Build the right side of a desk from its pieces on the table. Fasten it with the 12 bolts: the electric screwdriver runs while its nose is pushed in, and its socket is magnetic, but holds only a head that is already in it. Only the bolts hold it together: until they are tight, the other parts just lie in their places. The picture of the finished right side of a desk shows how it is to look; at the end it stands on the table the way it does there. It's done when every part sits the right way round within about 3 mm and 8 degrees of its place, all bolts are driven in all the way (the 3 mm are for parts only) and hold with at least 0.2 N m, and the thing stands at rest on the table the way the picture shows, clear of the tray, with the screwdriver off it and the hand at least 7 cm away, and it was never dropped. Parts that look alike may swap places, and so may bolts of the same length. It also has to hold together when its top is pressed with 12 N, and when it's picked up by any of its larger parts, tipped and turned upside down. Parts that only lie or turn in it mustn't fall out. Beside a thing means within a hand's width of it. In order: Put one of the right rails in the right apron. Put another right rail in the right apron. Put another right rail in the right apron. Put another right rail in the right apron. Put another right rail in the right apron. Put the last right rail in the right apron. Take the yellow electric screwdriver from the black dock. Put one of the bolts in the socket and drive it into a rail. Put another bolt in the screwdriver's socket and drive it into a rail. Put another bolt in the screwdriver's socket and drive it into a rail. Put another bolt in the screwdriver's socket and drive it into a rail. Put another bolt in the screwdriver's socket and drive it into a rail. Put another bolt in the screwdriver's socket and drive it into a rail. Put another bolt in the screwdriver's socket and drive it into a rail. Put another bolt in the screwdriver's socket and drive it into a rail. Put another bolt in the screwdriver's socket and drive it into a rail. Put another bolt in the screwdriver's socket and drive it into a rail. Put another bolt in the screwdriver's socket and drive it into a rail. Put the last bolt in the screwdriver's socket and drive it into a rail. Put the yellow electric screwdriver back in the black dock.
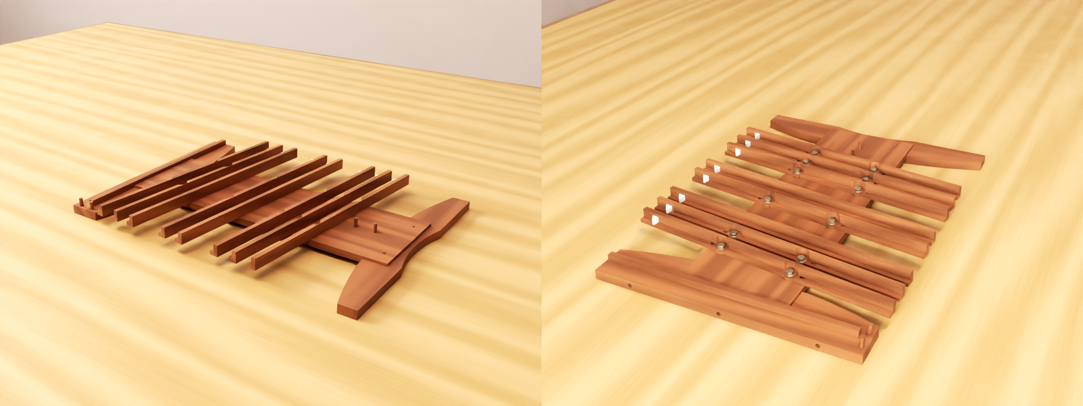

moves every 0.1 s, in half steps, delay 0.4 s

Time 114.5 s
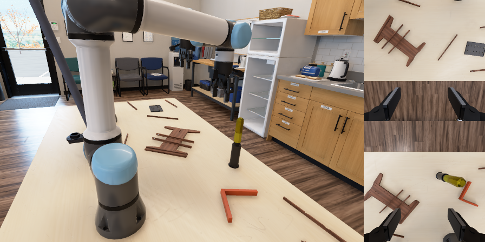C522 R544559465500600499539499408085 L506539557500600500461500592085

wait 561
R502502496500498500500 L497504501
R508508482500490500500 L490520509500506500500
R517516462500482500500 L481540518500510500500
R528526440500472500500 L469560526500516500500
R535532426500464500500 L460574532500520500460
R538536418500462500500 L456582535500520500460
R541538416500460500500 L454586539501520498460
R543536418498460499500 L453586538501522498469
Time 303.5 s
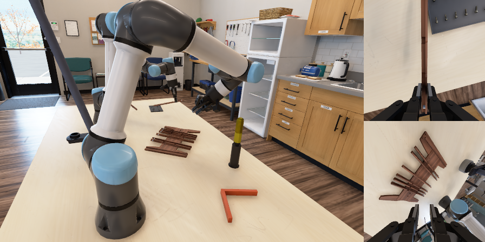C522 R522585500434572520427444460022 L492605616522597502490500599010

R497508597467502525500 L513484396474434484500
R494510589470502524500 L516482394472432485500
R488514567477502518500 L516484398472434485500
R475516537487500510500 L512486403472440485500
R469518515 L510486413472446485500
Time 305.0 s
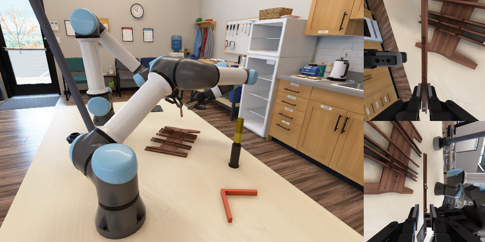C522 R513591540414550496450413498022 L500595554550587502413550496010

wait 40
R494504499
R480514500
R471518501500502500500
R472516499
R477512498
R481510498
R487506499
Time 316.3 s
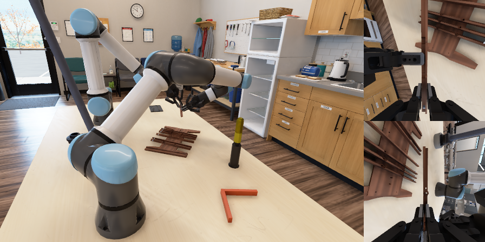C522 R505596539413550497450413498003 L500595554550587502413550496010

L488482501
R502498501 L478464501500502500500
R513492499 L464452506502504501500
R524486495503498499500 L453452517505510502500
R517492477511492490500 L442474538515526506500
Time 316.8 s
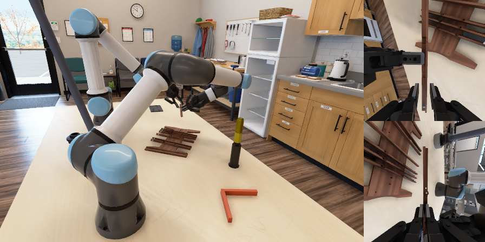C522 R505596539413550497450413498003 L500594554550587503413550495022

R500504454520486478500 L431498557521542511500
R481516433530478467500 L429512567525550513500
R471524417536472459500 L428514573527552514500
R464524412537466455500 L429516576524552515500
R463524410534464452500 L429518576524552515500
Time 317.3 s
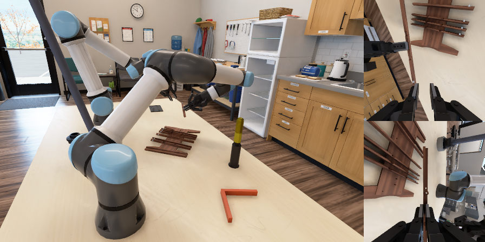C522 R509594536416555496446416491003 L488585560548588502413547512022

R463526410533460451500 L429518576522552514500
R465524410528458451500 L428518573521552516500
R465524410524456451500 L428520573520552515500
R464522412519454452500 L431520572518552514500
R466522413514452454500 L433518573518554514500
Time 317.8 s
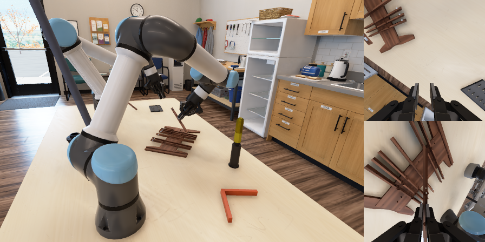C522 R501601513443582498430450450003 L468589580539592501427530562022

R467524416510454457500 L432516575518556514500
R474528430506462461500 L429516576516556514500
R481534448502470470500 L428518575516556514500
R491540472500484485500 L431518572513554515500
R498544490 L430520574513554515500
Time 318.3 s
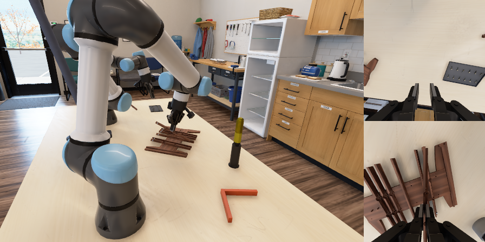C522 R492608489482598499447490416003 L450594599528596501465510593022

R501536498 L429522576511556514500
R501524498 L426522579509558515500
R500510500501500498500 L428518575507556514500
L428516573508558512500
L427516573508558512500
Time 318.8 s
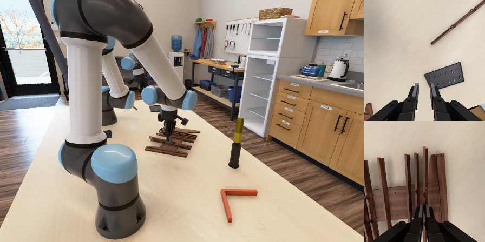C522 R488618480499600500461499408003 L430599620518598501516496599022

L427518573505556513500
L433522567503552512500
L441526559503548512500
L463536539503530508500
L485544520
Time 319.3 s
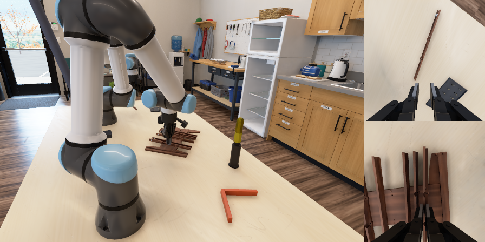C522 R488620480500600500461500408003 L411604640507600500565495576022

L496538509501502503500
L498526504
L500514500
hold
hold
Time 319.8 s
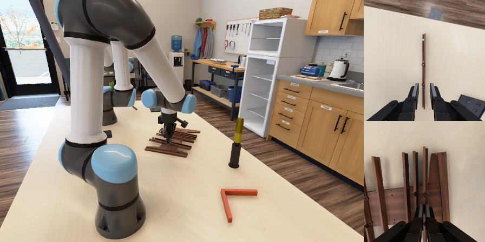C522 R488620480500600500461500408003 L400613650501600500584500554022

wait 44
R500502500
R500504500
R500504500
R500504500
R500504500
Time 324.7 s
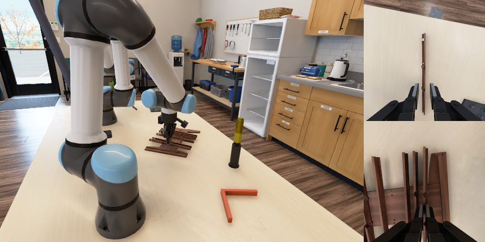C522 R488620480500600500461500408003 L400615651500600500584500554022

hold
R499502502
R499502502
R500504500
R500504500
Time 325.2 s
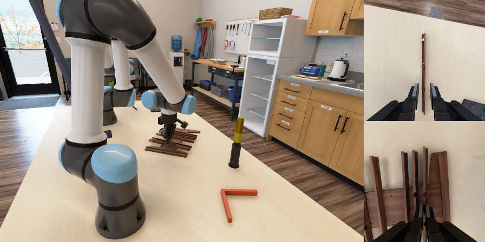C522 R488621480500600500461500408003 L400615651500600500584500554022

hold
hold
hold
hold
hold
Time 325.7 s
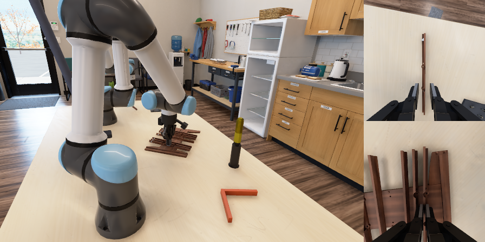C522 R488622480500600500461500408003 L400615651500600500584500554022

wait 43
R500498500
R500492500
R500490500
hold
hold
hold
hold
hold
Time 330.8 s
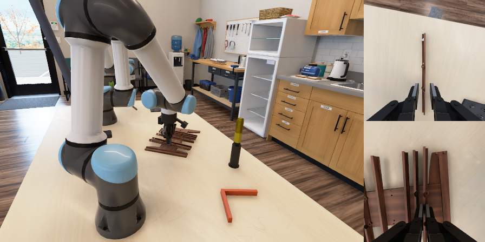C522 R488621480500600500461500408003 L400615651500600500584500554022

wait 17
R500502500
R500504500
R500506500
R500506500
R500504500
R500502500
R500504500
R500504500
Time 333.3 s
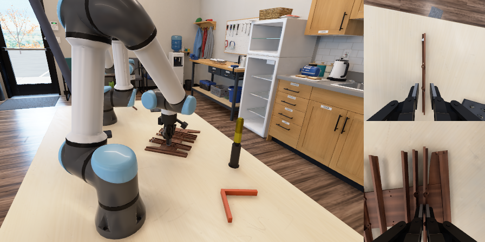C522 R488622480500600500461500408003 L400615651500600500584500554022

R500504500
R500504500
hold
hold
hold
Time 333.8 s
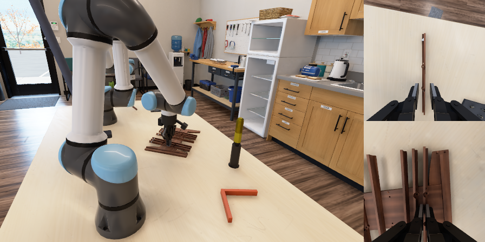C522 R488623480500600500461500408003 L400615651500600500584500554022

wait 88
L501500498
L507506488
L516514474
L520522465
L521524463
L521524463
L521522468
L516522474
